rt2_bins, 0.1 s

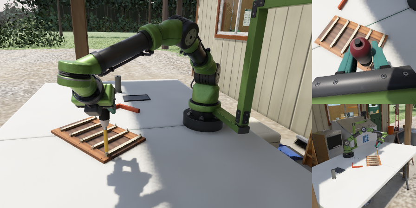R 398 178 160, -24 -75 -61, -96 28 3, 35. Camera 393 787 382, -22 -92 -33, -97 22 2

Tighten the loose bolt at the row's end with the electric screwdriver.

0 128 127 129 128 128 128 187
